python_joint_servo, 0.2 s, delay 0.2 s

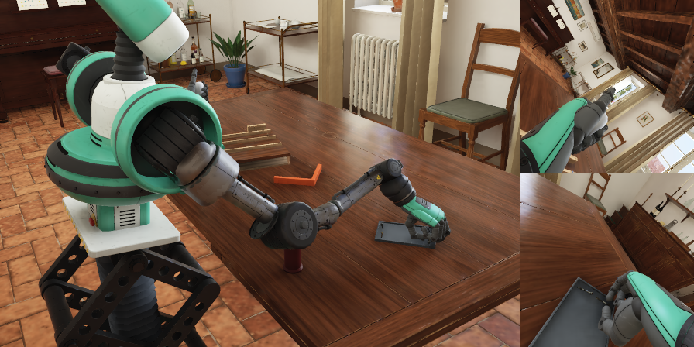R joints 46 14 -24 64 -11 -79 66, 655 -293 4, 4 -4 -100, 64 -77 6, 2, tips 18 34 106, 18 59 108, 6 43 75, -10 41 66, -22 39 60. L joints 41 99 -75 111 128 69 59, 485 545 264, 96 -17 24, -14 -98 -11, 0, tips 69 -94 79, 21 -35 77, 5 -29 66, -11 -27 62, -26 -32 68. Torso joints 233. Base. Camera -230 -1033 706, 44 79 -41, 86 -50 -4
right.servo_j([0.806, 0.249, -0.414, 1.121, -0.192, -1.378, 1.154])
right.gripper.move(0.002)
right.move_thumb(0.018, 0.034, 0.106)
right.move_index(0.018, 0.059, 0.108)
right.move_middle(0.006, 0.043, 0.075)
right.move_ring(-0.010, 0.041, 0.066)
right.move_little(-0.022, 0.039, 0.060)
left.servo_j([0.719, 1.733, -1.308, 1.931, 2.228, 1.212, 1.035])
left.gripper.move(0.000)
left.move_thumb(0.069, -0.094, 0.079)
left.move_index(0.021, -0.035, 0.077)
left.move_middle(0.005, -0.029, 0.066)
left.move_ring(-0.011, -0.027, 0.062)
left.move_little(-0.026, -0.032, 0.068)
torso.move(0.233)
base.move(0.000, 0.000, 0.000)

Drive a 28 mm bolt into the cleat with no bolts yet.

right.servo_j([0.813, 0.243, -0.416, 1.101, -0.196, -1.365, 1.158])
right.move_thumb(0.018, 0.035, 0.107)
left.servo_j([0.715, 1.720, -1.314, 1.918, 2.222, 1.216, 1.044])
left.move_thumb(0.064, -0.095, 0.080)
left.move_index(0.021, -0.035, 0.071)
left.move_middle(0.005, -0.031, 0.059)
left.move_ring(-0.011, -0.028, 0.057)
left.move_little(-0.027, -0.034, 0.064)
